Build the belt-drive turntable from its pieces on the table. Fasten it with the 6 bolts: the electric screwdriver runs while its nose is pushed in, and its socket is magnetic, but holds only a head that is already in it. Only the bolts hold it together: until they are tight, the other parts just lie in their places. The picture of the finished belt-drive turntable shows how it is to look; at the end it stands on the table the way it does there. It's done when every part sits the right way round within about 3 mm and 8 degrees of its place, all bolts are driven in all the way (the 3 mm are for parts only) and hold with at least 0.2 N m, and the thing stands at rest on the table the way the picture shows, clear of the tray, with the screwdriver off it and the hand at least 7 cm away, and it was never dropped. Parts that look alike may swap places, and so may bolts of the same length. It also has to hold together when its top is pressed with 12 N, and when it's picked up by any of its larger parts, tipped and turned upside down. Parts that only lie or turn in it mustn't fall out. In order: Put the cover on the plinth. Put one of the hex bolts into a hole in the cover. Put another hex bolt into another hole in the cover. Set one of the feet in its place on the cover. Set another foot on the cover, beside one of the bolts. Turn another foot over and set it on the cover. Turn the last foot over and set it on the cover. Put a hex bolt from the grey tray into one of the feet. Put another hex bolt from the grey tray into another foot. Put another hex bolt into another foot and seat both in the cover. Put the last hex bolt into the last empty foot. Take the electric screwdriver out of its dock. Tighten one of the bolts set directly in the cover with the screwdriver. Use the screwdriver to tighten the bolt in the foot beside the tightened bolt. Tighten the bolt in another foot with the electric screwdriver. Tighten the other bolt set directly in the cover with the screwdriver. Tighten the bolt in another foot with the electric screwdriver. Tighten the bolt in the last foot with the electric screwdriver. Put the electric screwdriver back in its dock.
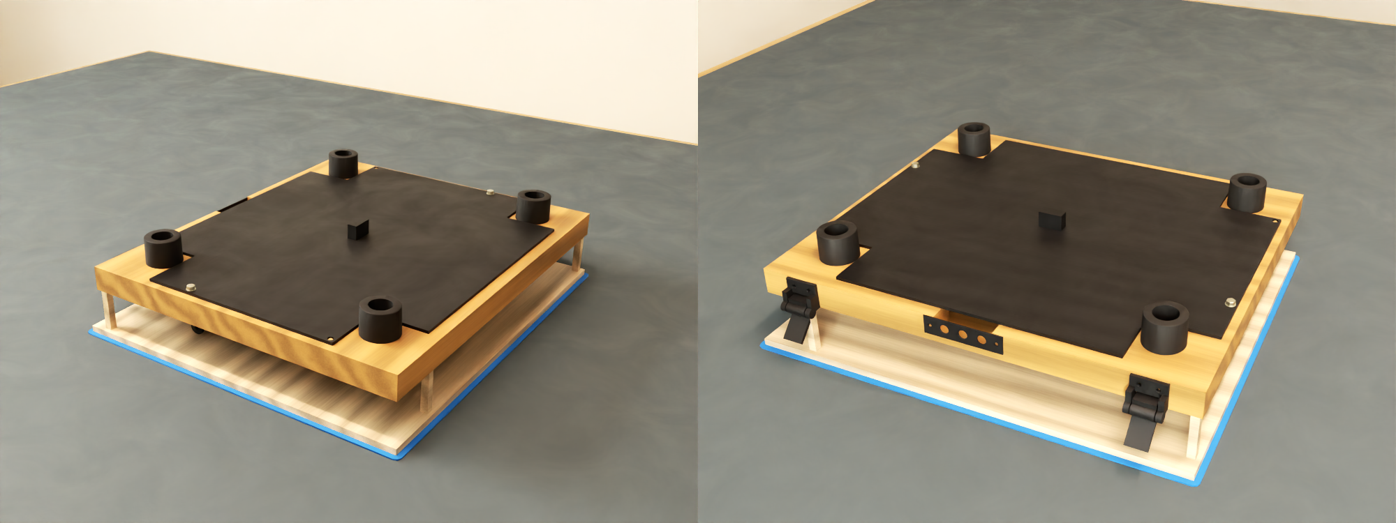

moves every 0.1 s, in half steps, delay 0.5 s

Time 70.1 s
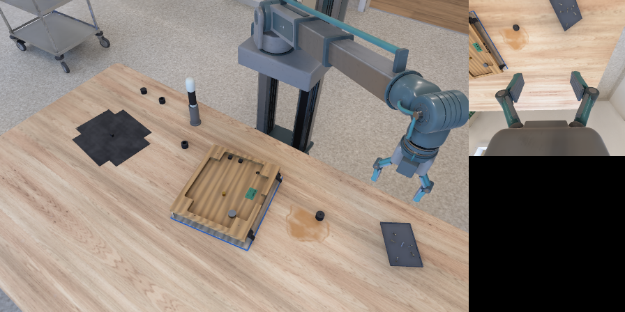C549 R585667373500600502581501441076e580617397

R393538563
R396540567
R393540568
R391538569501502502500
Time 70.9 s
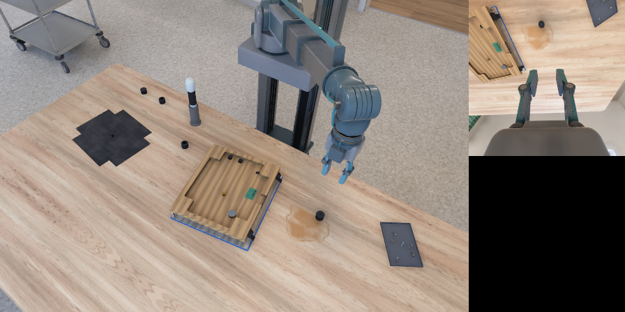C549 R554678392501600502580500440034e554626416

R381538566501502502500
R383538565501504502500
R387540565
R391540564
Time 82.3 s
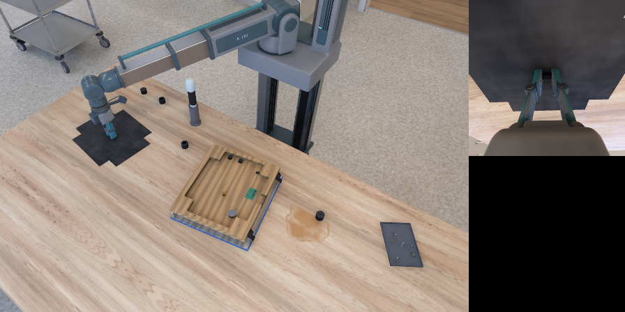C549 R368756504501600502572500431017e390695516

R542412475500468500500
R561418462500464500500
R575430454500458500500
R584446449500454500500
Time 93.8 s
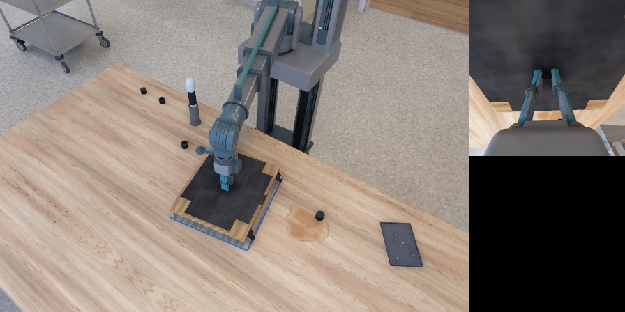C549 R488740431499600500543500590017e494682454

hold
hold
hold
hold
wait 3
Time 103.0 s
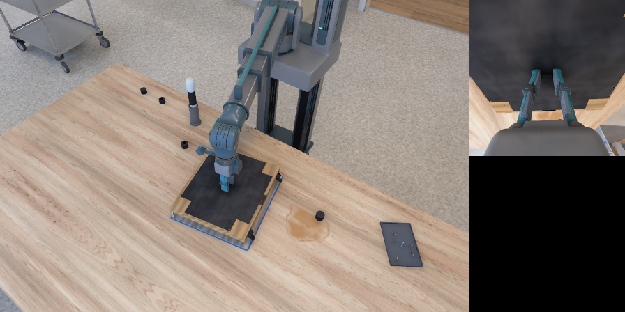C549 R488741431499600501543500590024e495682454

R498482501
hold
hold
hold
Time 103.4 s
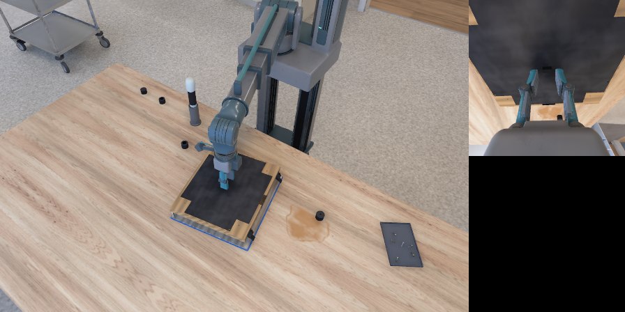C549 R488735431500600500543500590032e494677454

hold
hold
hold
hold
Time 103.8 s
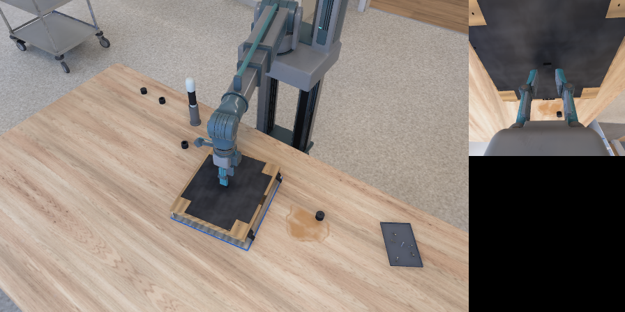C549 R488731431500600501543500590032e494674454

B500502500
B500509500
B500518500
B500528500
B500536500
B500543500
B500550500
B500556499
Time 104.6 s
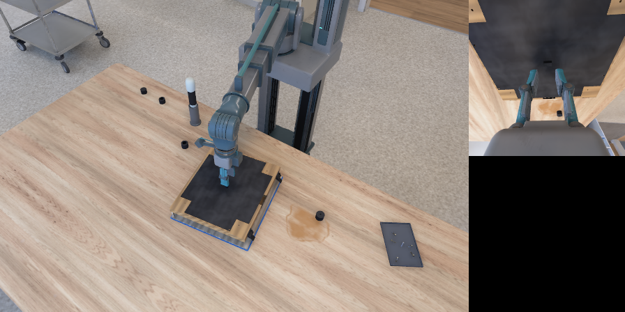C549 R490731429500600500543500590032e495674454

B500560499
B500563500
B499566500
B499568500
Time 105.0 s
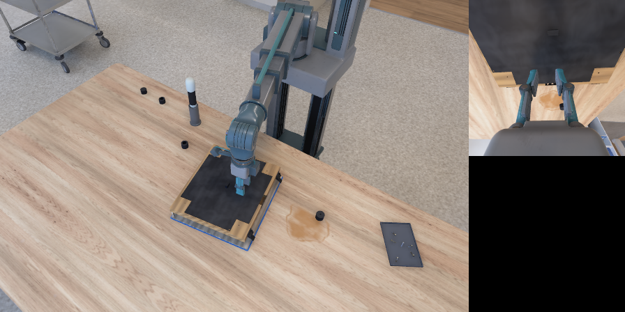C549 R503731420500600500543500590032e507674445

B500569500
B500567500
B500565499
B500561499
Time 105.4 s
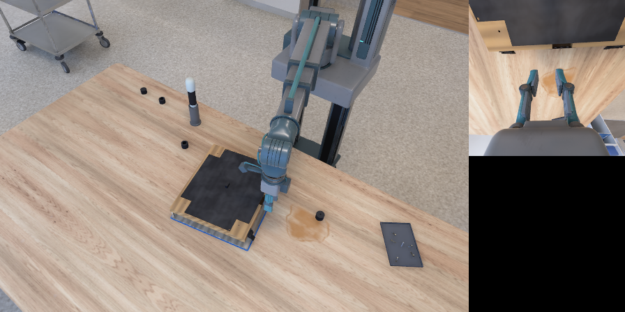C549 R525731404500600501543500590032e529674429

B500557500
B500551500
B500545500
B499538500
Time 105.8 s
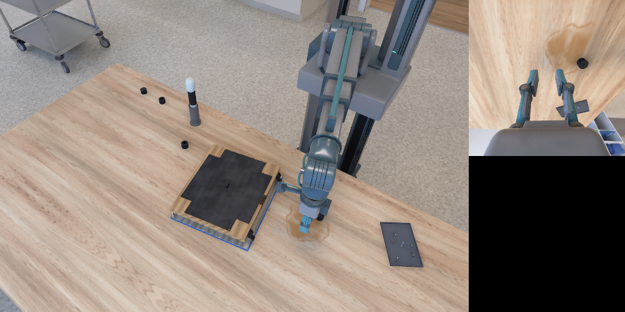C549 R550731386499600501543500590032e553674412

B499530500
B501521500
B501512500
hold
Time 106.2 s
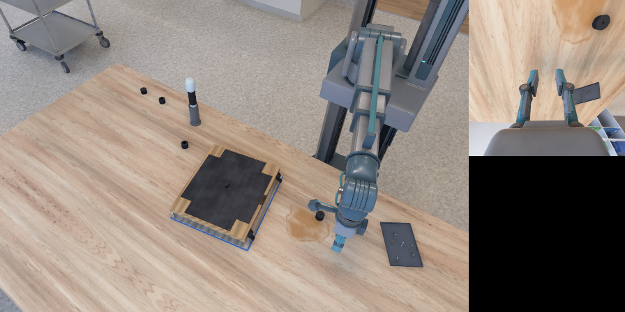C549 R570731372499600501543500590032e574674397

hold
hold
hold
hold
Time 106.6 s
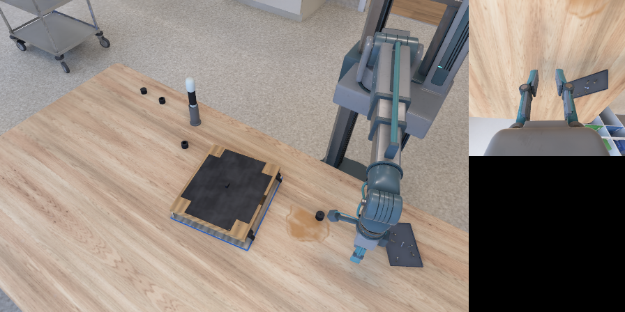C549 R579731364499600501543500590032e585674389

hold
hold
hold
hold
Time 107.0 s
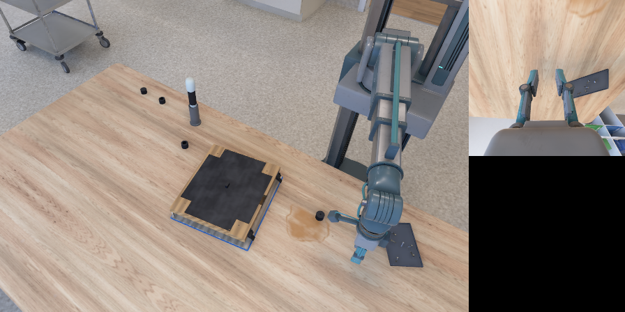C549 R579731365500600501543500590032e586674388

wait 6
R507502502500498500503
R524506508501496502500
R547514517501492502500
R572520529501490504497
R590524538501486504500
R603528544501482504500
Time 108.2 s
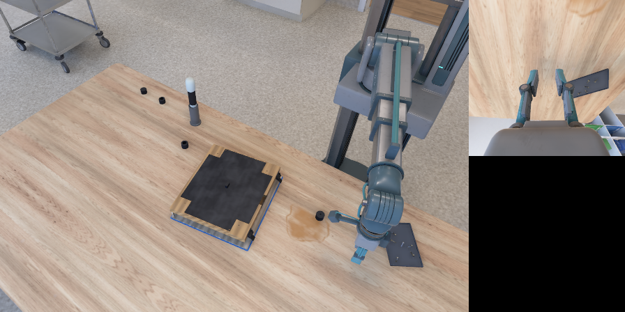C549 R580731365500600501543500590032e586674388

R607526544501480504500
R609522544502480506500
R610518541500478506500
R610520541499478504500
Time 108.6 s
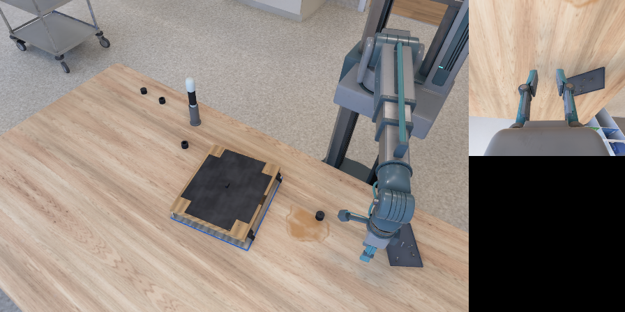C549 R588733368498600501539500592029e592675391

R604522541501476504500
R598522541501478504500
R586520537501480504500
R570518530501484502500
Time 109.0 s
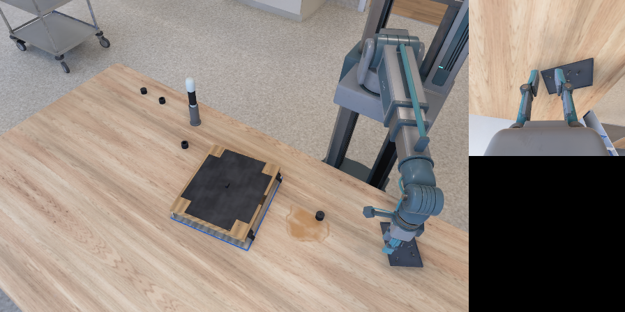C549 R607738376494600502527500596030e609679398

R550516522501488502500
R534512513500490500500
R520508508
R510504505
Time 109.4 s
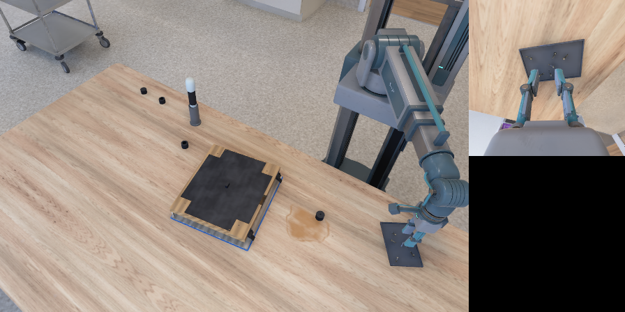C549 R625741383491600501514500599030e626682406

hold
hold
hold
hold
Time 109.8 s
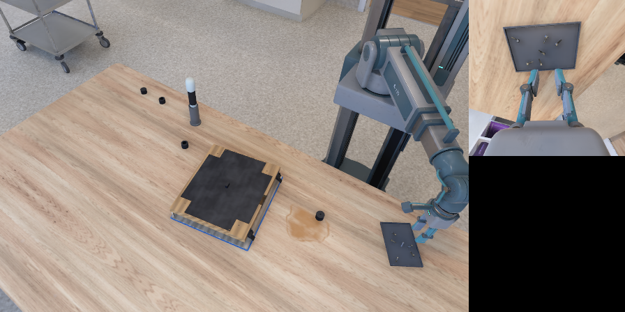C549 R633744387490599500506500600030e636685411

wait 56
R499500498502506499500
R497500497502514499500
R494502494500528500500
R490504491499540498500
R488506490499552498500
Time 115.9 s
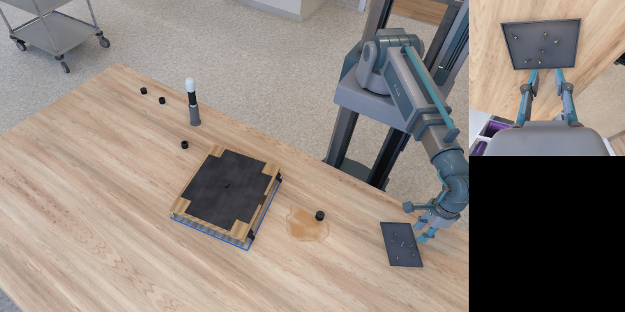C549 R634744387490600500506500600030e636685411

R483506489501560497500
R483506489501564497500
R483506487501566497500
R483506487501566497500
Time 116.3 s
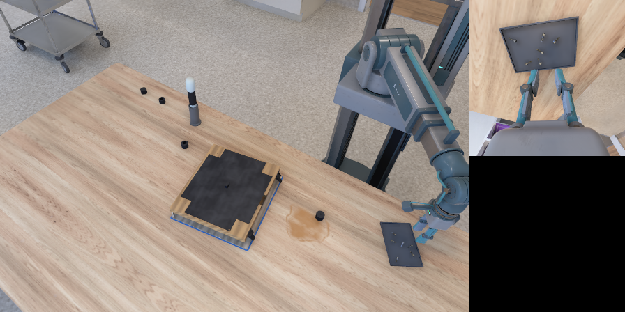C549 R633744386490600502516500599030e636685410

R483508487501566497500
R483508487502566499500
R483508487504566499500
R483508487504566499500
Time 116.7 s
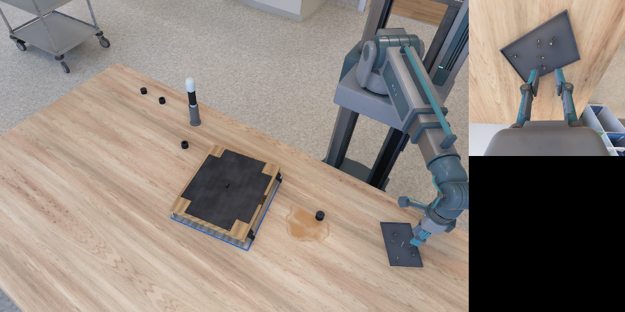C549 R631745384493600505550499587030e633686407

R481508488504566499500
R481506488504566501500
R483506487504566501500
R485508486507566502500
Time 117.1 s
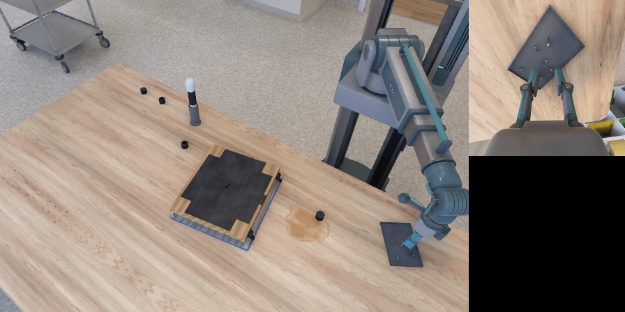C549 R628747381497600508580498560030e629687403

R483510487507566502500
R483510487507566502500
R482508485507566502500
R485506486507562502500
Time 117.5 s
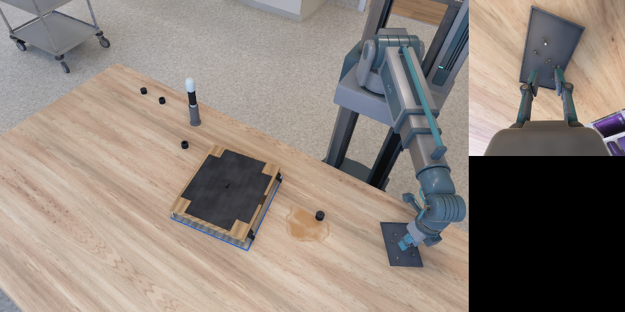C549 R625748379501599511597497524030e624688399

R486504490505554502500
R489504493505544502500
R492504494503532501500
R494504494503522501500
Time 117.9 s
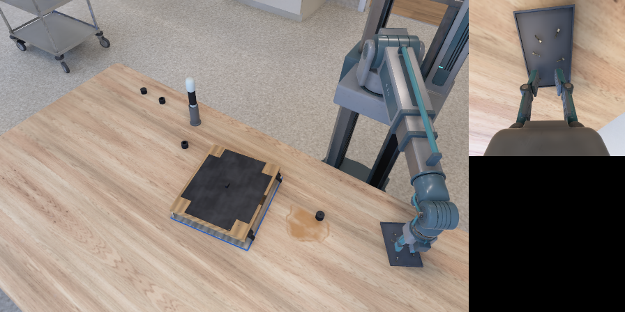C549 R621750376505599514599498484030e620690395

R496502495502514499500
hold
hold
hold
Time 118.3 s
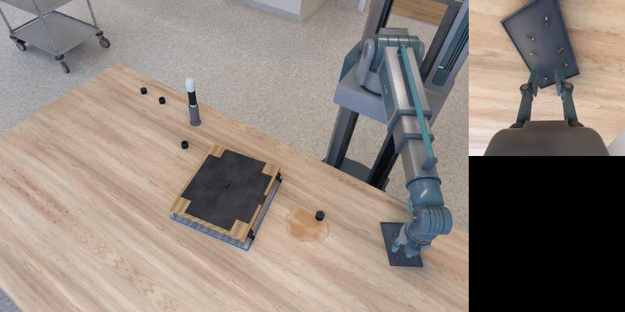C549 R619750374508598515589500454030e617691393

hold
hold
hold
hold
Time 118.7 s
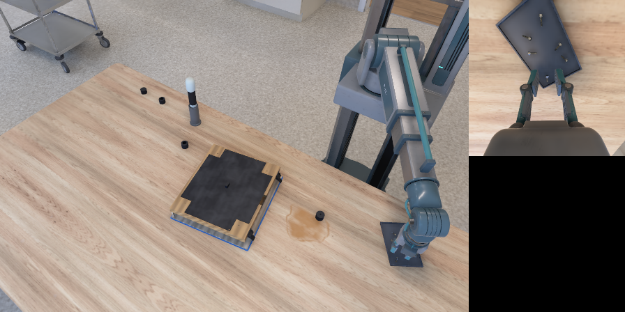C549 R618751374509598516585500447030e615691391

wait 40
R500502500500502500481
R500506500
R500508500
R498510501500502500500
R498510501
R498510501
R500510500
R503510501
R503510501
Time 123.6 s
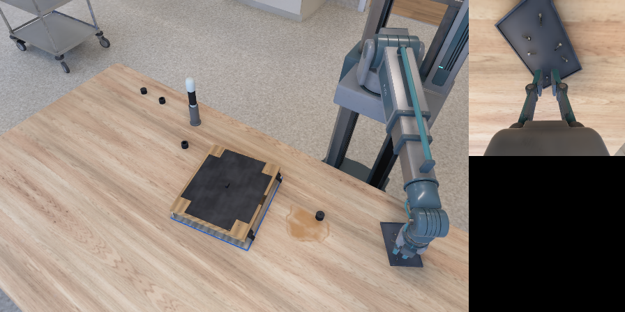C549 R618752374509598516585500447009e615692391

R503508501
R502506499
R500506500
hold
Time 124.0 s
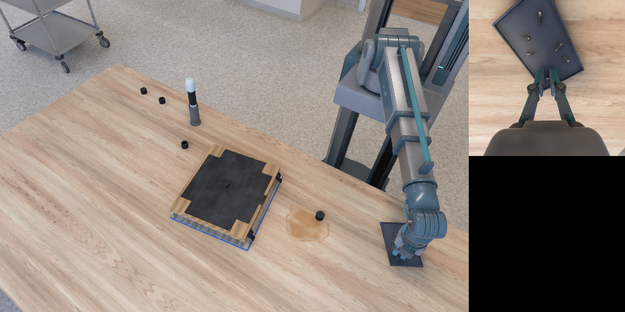C549 R618753374510598516584500446011e615693391

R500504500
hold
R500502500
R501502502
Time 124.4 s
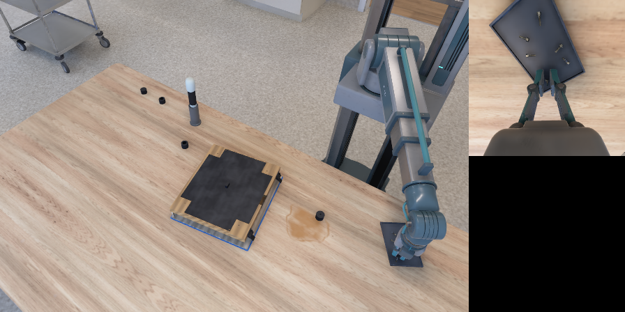C549 R618755374510598516584500446011e615695392

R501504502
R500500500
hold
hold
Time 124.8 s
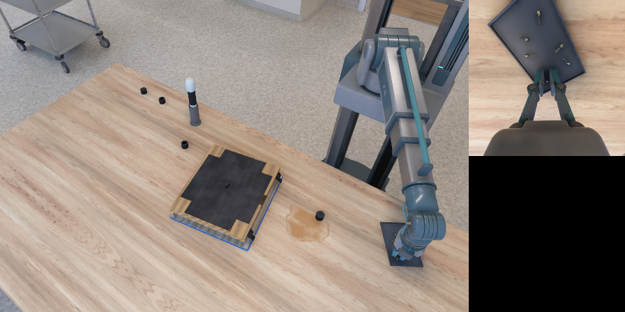C549 R618756374509598515584500446011e615695392

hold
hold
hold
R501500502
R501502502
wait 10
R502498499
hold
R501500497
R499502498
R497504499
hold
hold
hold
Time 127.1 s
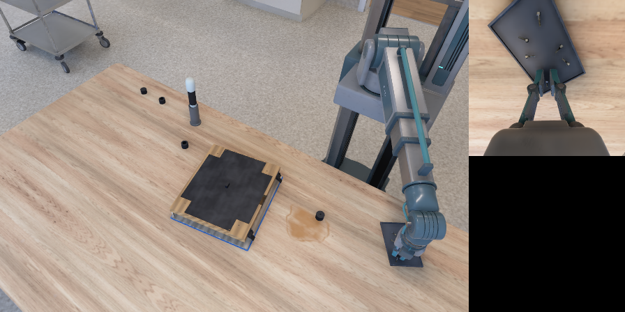C549 R618755374509598516584500446011e615695392

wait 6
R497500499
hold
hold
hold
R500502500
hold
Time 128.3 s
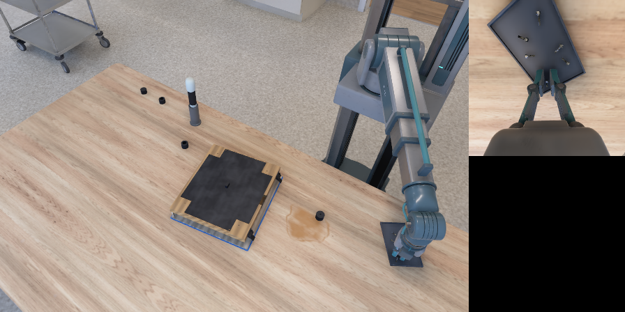C549 R618756374510598516584500446010e615695392

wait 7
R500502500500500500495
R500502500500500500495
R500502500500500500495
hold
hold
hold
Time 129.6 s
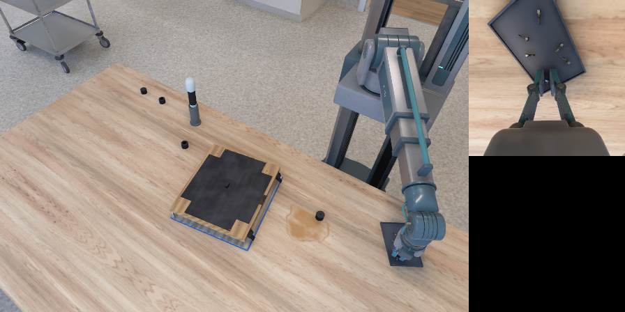C549 R618756374509598516584500446011e615695391

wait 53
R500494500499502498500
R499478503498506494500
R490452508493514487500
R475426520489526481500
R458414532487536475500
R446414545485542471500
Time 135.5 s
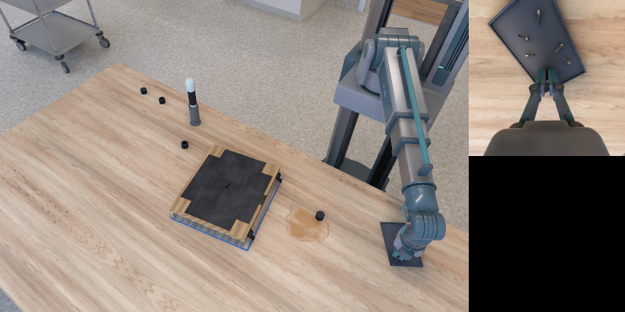C549 R618756374509598515584500446005e615695392

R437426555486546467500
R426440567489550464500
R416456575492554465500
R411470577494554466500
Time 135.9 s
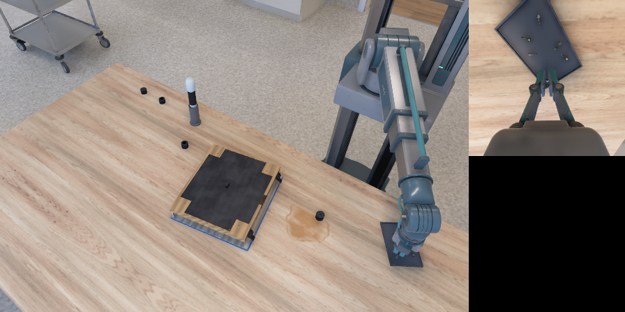C549 R616749375516598511580494440005e610690395

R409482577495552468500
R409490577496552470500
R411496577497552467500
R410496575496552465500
